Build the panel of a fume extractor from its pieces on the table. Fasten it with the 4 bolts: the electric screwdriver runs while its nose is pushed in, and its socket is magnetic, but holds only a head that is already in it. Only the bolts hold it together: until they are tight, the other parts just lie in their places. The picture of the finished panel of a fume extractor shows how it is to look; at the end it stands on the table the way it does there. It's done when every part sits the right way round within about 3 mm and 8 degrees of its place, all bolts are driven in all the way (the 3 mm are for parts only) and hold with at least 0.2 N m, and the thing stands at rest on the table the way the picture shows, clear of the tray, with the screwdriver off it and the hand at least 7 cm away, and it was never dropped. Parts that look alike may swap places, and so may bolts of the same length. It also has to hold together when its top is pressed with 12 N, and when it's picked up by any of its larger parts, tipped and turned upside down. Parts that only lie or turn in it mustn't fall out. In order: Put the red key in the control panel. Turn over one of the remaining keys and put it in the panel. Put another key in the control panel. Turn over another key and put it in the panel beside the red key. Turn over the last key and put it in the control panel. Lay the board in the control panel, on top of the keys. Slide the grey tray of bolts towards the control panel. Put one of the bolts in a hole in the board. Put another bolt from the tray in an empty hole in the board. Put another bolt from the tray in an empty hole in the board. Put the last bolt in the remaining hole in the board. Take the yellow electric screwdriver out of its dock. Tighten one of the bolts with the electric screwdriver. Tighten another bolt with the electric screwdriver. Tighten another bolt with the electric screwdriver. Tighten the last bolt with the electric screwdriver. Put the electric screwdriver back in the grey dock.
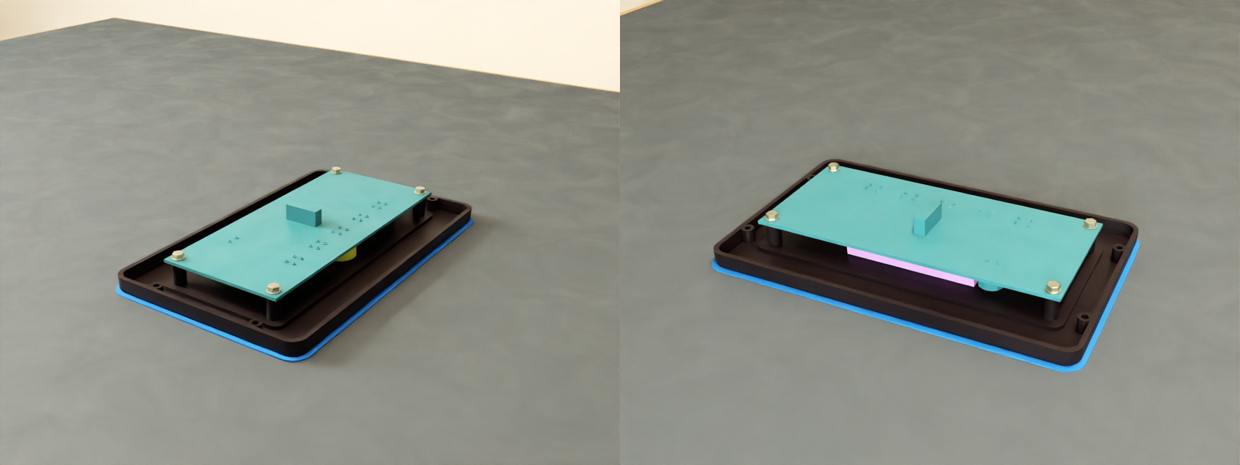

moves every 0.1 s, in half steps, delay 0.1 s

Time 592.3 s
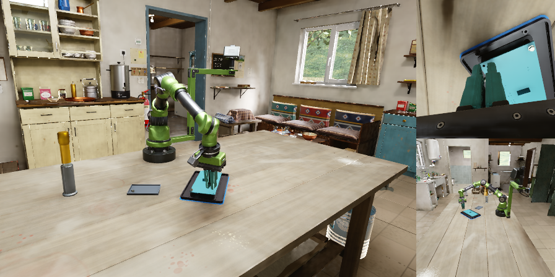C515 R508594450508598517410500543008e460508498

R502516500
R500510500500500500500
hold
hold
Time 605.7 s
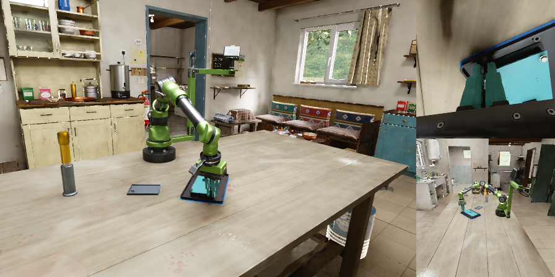C515 R509601450508598517409500542008e461512496

R500500500500500500506
hold
hold
hold
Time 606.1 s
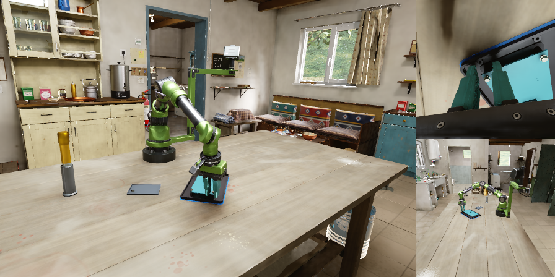C515 R509601450508598517409500542022e461512496

R500498500
R500492500500500500513
R500490500
R500492500
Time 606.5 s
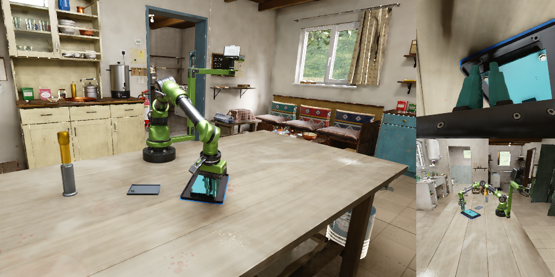C515 R509600450508598517409500542016e461511496

R500496500
hold
hold
hold
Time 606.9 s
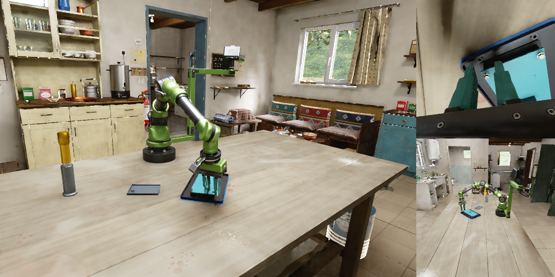C515 R509599450508598517409500542027e461511496

hold
hold
hold
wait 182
R500496500
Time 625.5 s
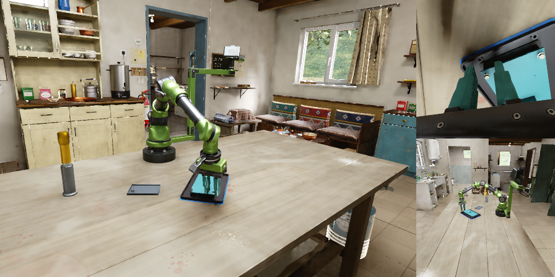C515 R509599450508598517409500542027e461511496

R500490500
R498482498500502500500
R494476499498504502500
R484472501493512504500
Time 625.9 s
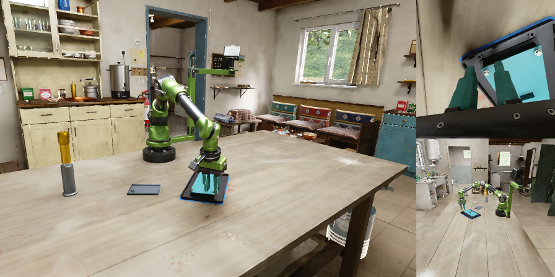C515 R509596450508598517410500543027e461510497

R473472505489520506500
R458476504484528509500
R448486506480536514500
R438492508479542518500
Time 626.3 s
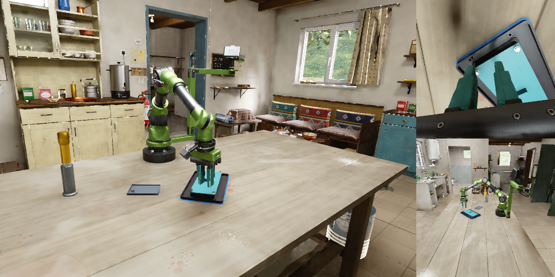C515 R501591450504600506418500558027e458502503

R435496511480544520500
R433498509480544522500
R433500509482546524500
R432498507485546525500
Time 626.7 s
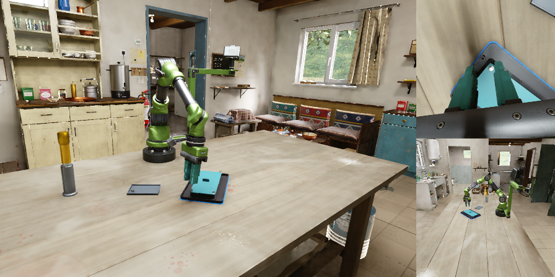C515 R487590452489599492441500581027e458493512

R431494510485546527500
R433494511487546529500
R434496509491546528500
R435498511496544529500
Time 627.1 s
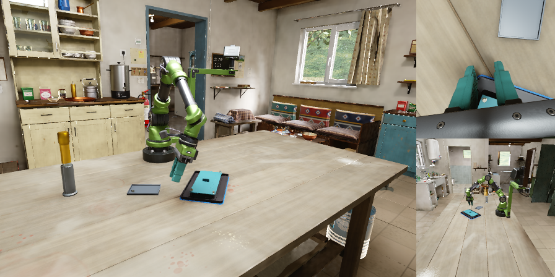C515 R473589454466593490472501596027e462491517

R433498511496544531500
R431500512498546531500
R429498512500546531500
R431498512504544530500
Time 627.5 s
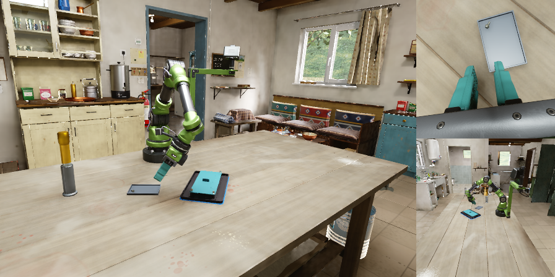C515 R458589457445583503506500600027e467494514

R433496511506544529500
R433498509510544529500
R437500511511544526500
R445508511511538522500
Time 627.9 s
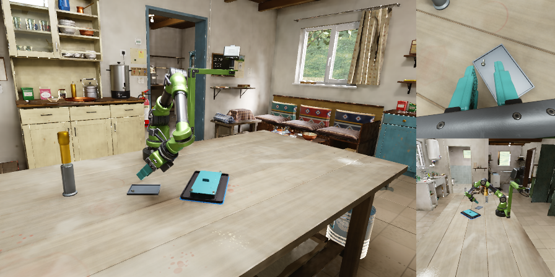C515 R443588459433569528538500592027e470502507

R457518509510530518500
R471524506507522513500
R482526504504514507500
R492524502503506504500
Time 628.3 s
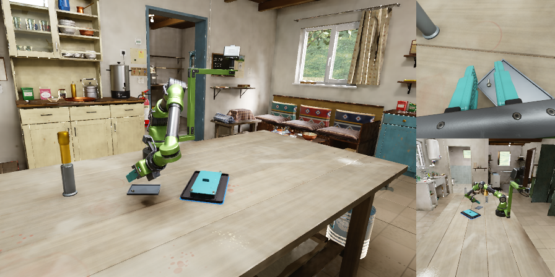C515 R435592461433559546557501582027e470513499

R496518501
R500510500
hold
hold
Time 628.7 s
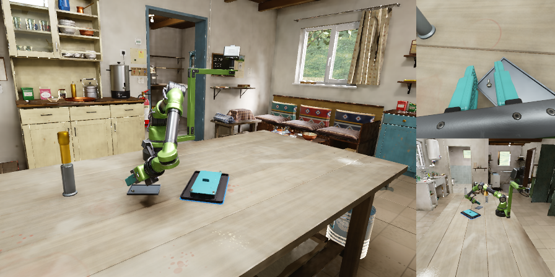C515 R434595461433557547558500581027e470516496

R500500500
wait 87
R500500500500500500486
hold
hold
hold
hold
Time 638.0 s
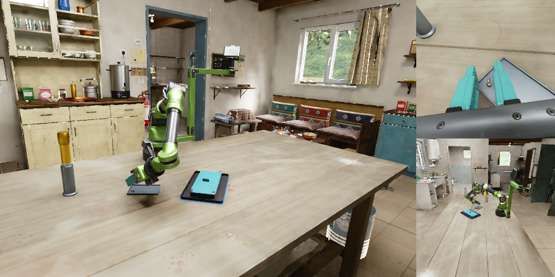C515 R434595461433558547558500582018e470516496

hold
hold
R500504500
R498512500
R498520500
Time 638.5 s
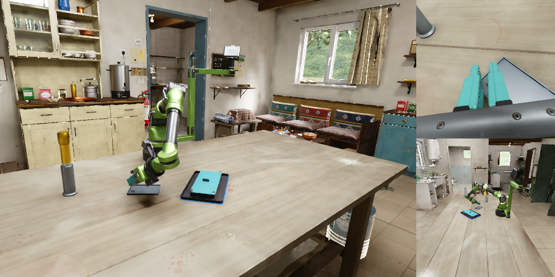C515 R434596461433558547558500582013e470516496

R500524500
R500524500
R500520500
R500514500
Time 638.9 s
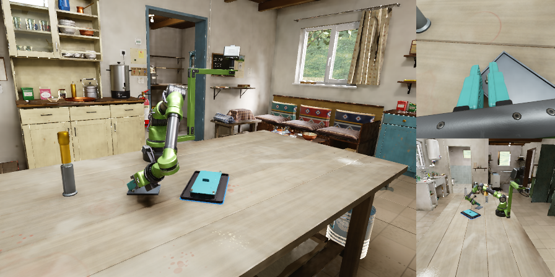C515 R434601461433557547558500582013e470519495

R500510500
R500508498
R500506498
hold
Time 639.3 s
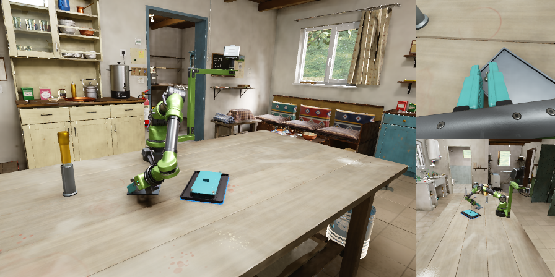C515 R434603461433557547558500582013e470521494

R500502500500500500487
hold
hold
R500502502
hold
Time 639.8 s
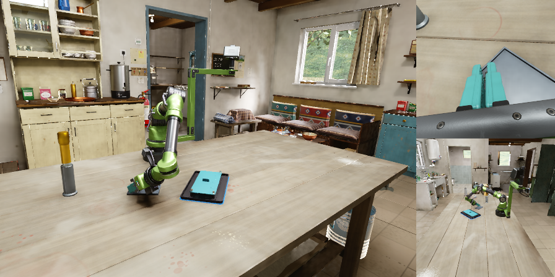C515 R434603461433557547558501582008e470521494

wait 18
R500500500
R500496500
R500488500500502498500
R498474500497500496500
R500462502497502495500
